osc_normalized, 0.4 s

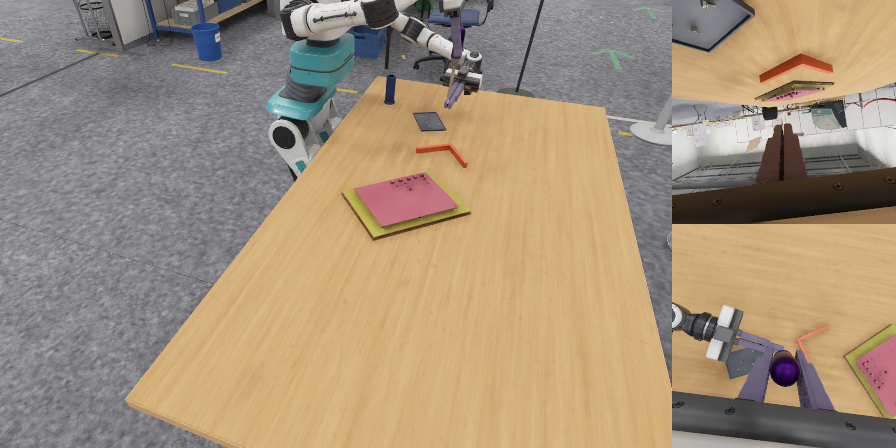R 535 -78 321, 26 0 -97, 0 -100 0, 32. L 533 -69 135, -17 -95 -25, 98 -17 0, 2. Base. Camera 647 -1538 783, -26 72 -64, 94 34 0

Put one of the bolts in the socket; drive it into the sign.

[0.005, -0.023, -0.097, 0.000, 0.000, 0.000, 1.00, 0.000, 0.000, 0.000, 0.000, 0.000, 0.000, 0.95, 0.000, 0.000, 0.000]
